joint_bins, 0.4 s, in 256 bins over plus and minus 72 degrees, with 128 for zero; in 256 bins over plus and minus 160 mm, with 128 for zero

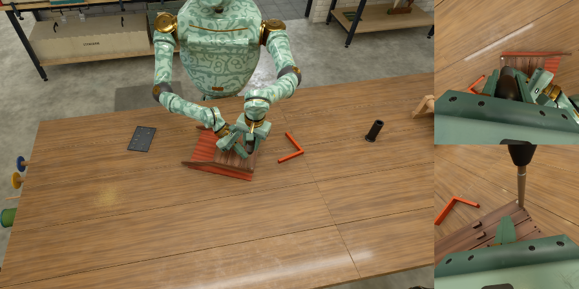R joints 69 2 -64 73 -141 59 -21, 601 155 91, 34 69 -64, 90 -44 0, 0. L joints 99 16 -61 54 124 -141 -114, 651 172 222, 0 0 -100, -37 -93 0, 34. Torso joints 235. Base. Camera 1370 120 1068, -64 -6 -77, -10 99 0

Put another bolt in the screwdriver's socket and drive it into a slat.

128 128 128 128 128 128 128 0 128 128 128 127 127 128 127 0 128 128 128 128
